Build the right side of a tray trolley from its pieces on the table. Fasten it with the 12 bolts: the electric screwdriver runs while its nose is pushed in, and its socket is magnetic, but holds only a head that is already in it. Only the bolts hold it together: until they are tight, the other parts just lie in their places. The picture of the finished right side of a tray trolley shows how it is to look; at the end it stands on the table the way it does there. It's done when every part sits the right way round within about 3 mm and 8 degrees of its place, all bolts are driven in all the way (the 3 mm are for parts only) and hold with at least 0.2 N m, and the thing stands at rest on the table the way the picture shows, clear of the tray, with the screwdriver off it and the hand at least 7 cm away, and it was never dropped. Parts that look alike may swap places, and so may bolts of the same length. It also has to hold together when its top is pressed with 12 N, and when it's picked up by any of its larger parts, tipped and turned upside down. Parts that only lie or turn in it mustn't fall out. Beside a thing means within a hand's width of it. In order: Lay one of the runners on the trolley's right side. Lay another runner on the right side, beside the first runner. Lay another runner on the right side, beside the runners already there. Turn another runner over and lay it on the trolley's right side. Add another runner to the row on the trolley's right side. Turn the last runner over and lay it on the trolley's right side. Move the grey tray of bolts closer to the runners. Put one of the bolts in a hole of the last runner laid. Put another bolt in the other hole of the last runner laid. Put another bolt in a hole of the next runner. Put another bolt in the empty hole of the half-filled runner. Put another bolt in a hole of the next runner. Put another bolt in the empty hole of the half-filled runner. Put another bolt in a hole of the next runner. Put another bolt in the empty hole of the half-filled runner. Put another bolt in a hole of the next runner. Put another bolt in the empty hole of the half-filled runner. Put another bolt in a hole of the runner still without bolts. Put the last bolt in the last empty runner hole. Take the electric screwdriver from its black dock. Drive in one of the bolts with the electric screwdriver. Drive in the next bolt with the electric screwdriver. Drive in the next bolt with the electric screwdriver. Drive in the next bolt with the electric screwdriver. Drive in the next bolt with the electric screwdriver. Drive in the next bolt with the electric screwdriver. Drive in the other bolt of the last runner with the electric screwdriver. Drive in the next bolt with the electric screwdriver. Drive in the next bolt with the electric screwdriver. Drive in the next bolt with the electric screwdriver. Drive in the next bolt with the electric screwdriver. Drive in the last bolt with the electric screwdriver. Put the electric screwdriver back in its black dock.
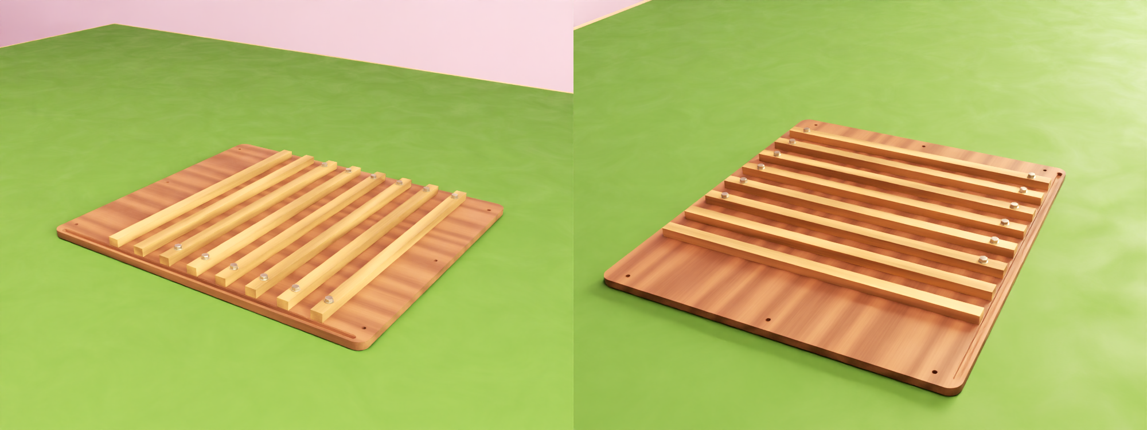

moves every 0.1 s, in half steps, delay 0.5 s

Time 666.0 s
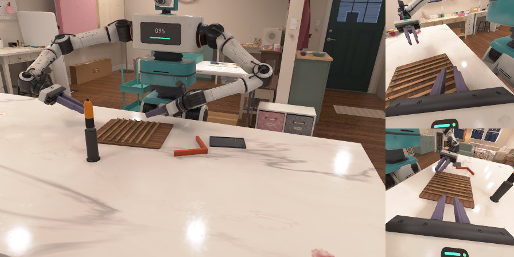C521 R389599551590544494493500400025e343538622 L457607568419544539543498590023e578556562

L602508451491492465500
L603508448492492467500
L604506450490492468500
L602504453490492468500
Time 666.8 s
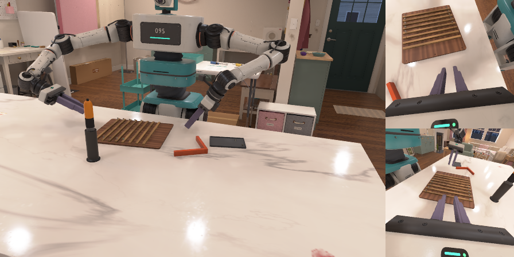C521 R389599551590544494493500400025e343538622 L505611545450585519526494596023e597530574

L606504451490492468500
L603508455492492467500
L591518463493494471500
L571526471493496477500
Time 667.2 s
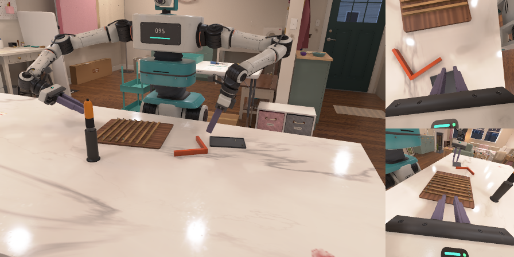C521 R389599551590544494493500400025e343538622 L525611535469595511519495598023e598527577

L537528484496498487500
L509526495
L497520499
L497512499
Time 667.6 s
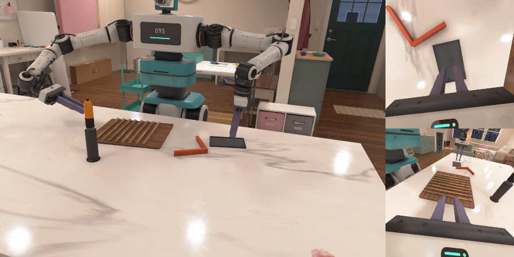C521 R389599551590544494493500400025e343538622 L550613524495600502512498599023e600525579

L498510501
L498510501
hold
L500502500
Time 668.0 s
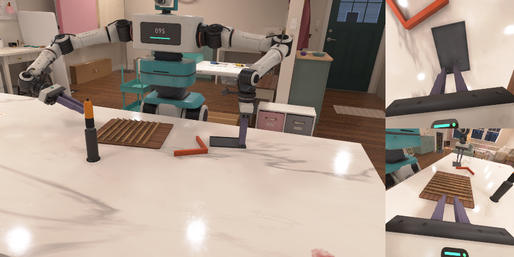C521 R389599551590544494493500400025e343538622 L555619522500600501511499599023e599526578

hold
hold
hold
hold
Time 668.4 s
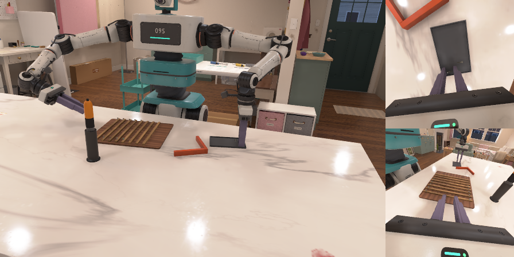C521 R389599551590544494493500400025e343538622 L555621522500600500511500599023e598527577

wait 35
L500502500500500500491
hold
hold
hold
L500500500
L500492500
L498480501500502500497
L495480506500524500500
L494490513500550500500
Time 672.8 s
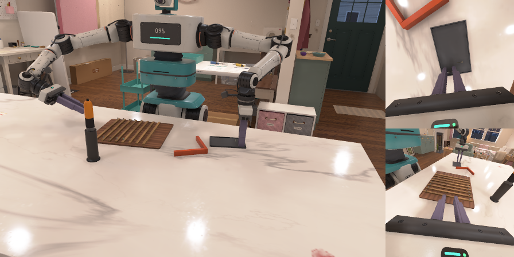C521 R389599551590544494493500400025e343538622 L555621522500600500511500599017e599527577

L495500516500556500500
L495506516500548500500
L495512512500530500500
L497514505
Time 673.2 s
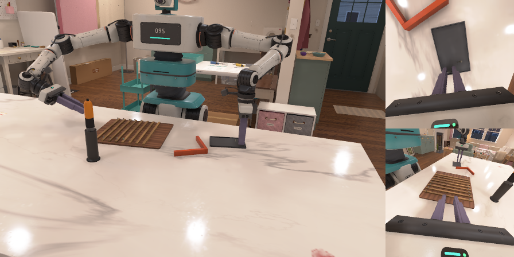C521 R389599551590544494493500400025e343538622 L554618522500600500514500599017e599526578

L500514500500502500500
L500510500
L500506500
hold
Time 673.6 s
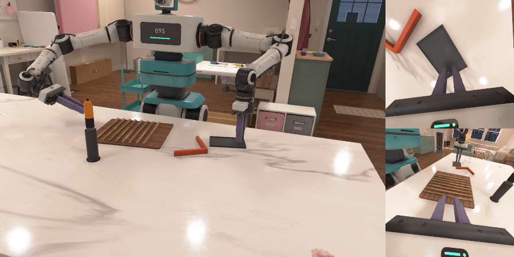C521 R389599551590544494493500400025e343538622 L553618526500600500550500587017e600525579

hold
hold
hold
hold
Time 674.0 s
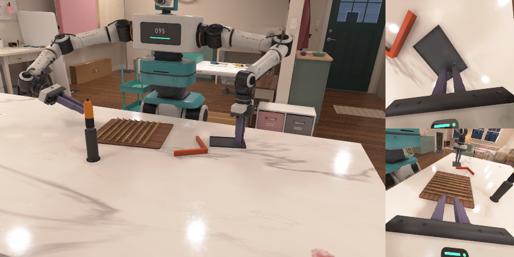C521 R389599551590544494493500400025e343538622 L553621526501600500552500586017e599526579

hold
L500502500500500500506
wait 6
L500488500
L500464500500498500491
L499456498500478500500
L499466496500446500500
L500482494501428497500
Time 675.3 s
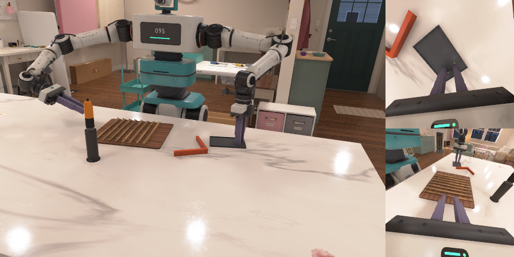C521 R389599551590544494493500400025e343538622 L553621526500600500552500585023e599526579

L500494494501422497500
L500498494499420498500
L500500494499420498500
L498500492499420498500
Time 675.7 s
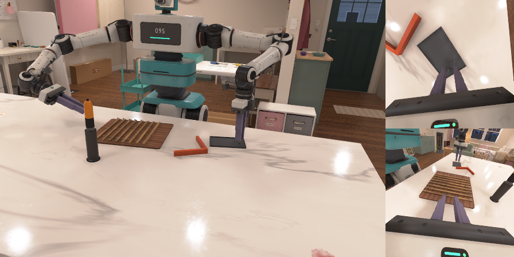C521 R389599551590544494493500400025e343538622 L553614526500600500541500591014e600524580

L498500494501420497500
L498500494501420497500
L498500494499420498500
L499512496500440500500
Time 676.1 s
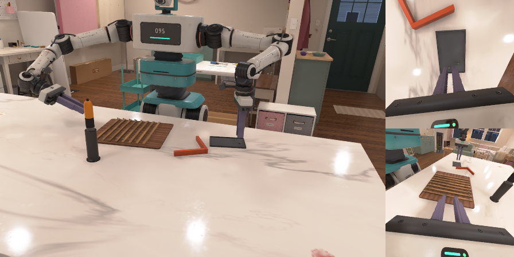C521 R389599551590544494493500400025e343538622 L553612525502600501490499599014e600525579

L502530499500468500500
L502532499500486500500
L500522500
L497510499
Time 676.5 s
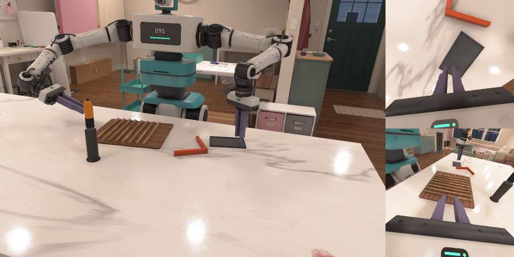C521 R389599551590544494493500400025e343538622 L553612523502600503434500575014e598527577

hold
hold
hold
hold
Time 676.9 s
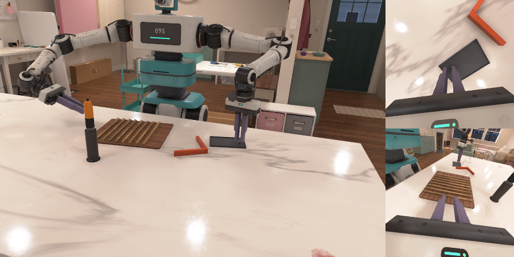C521 R389599551590544494493500400025e343538622 L553617523502600504414499552014e598529576

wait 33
L503500501
L503502501
L501504502
L500508500
L498508501
L498508501
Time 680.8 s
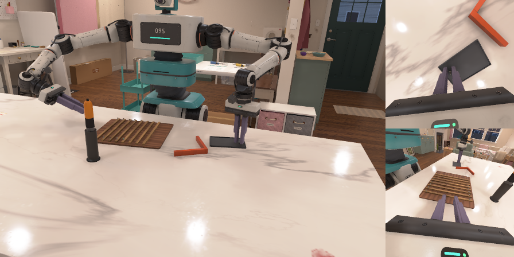C521 R389599551590544494493500400025e343538622 L553618522502600503415500552014e598529575

L500508500
L500506500
hold
hold
